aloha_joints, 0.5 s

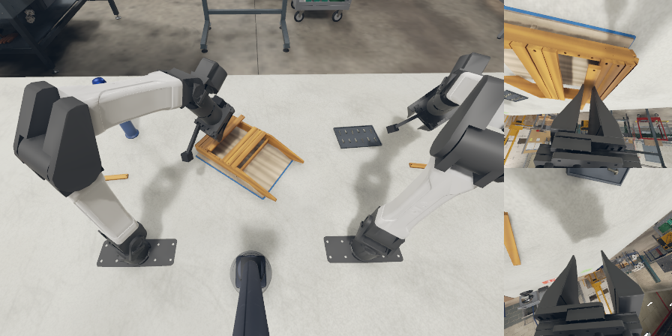R joints -34 9 106 25 93 27, 427 -532 860, 50 -40 -77, 81 52 26, 44. L joints 32 7 105 40 89 -5, 376 100 849, 37 -26 -89, 61 80 2, 15. Camera -90 -1 1392, 55 -1 -84, -2 -100 0
[0.567, 0.128, 1.841, 0.704, 1.555, -0.085, 0.20, -0.590, 0.161, 1.853, 0.442, 1.623, 0.480, 0.59]

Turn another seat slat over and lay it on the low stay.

[0.567, 0.128, 1.841, 0.704, 1.555, -0.085, 0.06, -0.775, 0.275, 1.675, 0.809, 1.816, 0.770, 0.59]
